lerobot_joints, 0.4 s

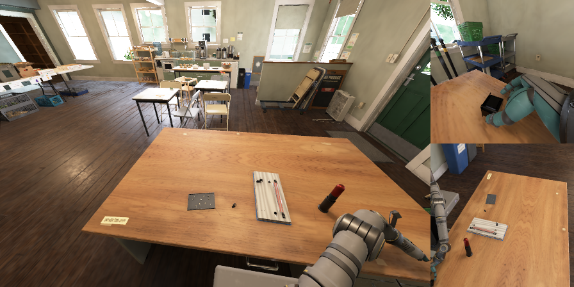R joints 44 75 -16 53 117 -42 -6, 347 -601 35, 30 -71 -64, -92 -40 1, 34, tips 13 7 105, 13 71 106, 5 36 62. Torso joints 505. Base. Camera 26 169 733, 80 11 -59, 13 -99 0
{"j1.pos": 44.4, "j2.pos": 75.4, "j3.pos": -16.2, "j4.pos": 52.7, "j5.pos": 117.2, "j6.pos": -42.3, "j7.pos": -5.5, "grip.pos": 42, "thumb_x.pos": 12.6, "thumb_y.pos": 7.5, "thumb_z.pos": 104.9, "index_x.pos": 12.5, "index_y.pos": 70.9, "index_z.pos": 105.6, "middle_x.pos": 5.4, "middle_y.pos": 36.3, "middle_z.pos": 62.5, "t1.pos": 505.2, "forward.pos": 0.0, "left.pos": 0.0, "turn_left.pos": 0.0}

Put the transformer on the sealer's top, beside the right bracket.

{"j1.pos": 45.3, "j2.pos": 78.0, "j3.pos": -15.7, "j4.pos": 49.1, "j5.pos": 117.5, "j6.pos": -42.6, "j7.pos": -6.3, "grip.pos": 42, "thumb_x.pos": 12.7, "thumb_y.pos": 7.6, "thumb_z.pos": 104.9, "index_x.pos": 12.5, "index_y.pos": 70.8, "index_z.pos": 105.7, "middle_x.pos": 5.4, "middle_y.pos": 36.2, "middle_z.pos": 62.1, "t1.pos": 505.2, "forward.pos": 0.0, "left.pos": 0.0, "turn_left.pos": 0.0}
